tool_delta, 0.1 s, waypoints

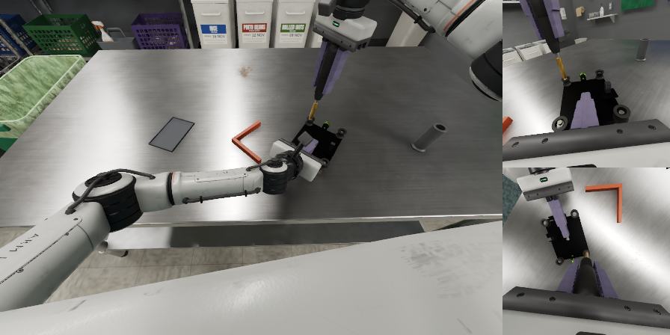R 204 311 496, 0 100 0, -52 0 85, 34. L 196 446 391, 57 40 72, 78 0 -62, 0. Camera 490, 0 83 56, 100 0 0

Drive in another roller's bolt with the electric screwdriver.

R500500506500500500490 L499500500500499500500
